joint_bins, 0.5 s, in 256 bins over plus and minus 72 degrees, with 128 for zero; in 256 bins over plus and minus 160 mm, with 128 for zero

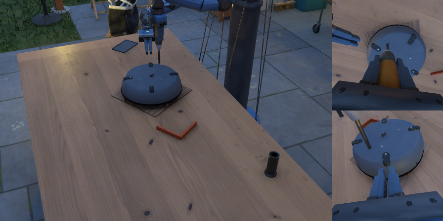R joints 19 -6 80 61 -67 84, 460 -155 900, 49 69 -53, 82 -58 0, 10. L joints -32 22 86 0 -109 19, 485 -42 1031, -1 1 -100, 23 97 1, 34. Torso joints 845. Base. Camera 1596 1302 1855, -53 -61 -59, -75 66 -1

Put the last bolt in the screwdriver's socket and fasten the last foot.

129 127 130 128 127 128 27 127 127 130 128 127 129 60 128 128 128 129
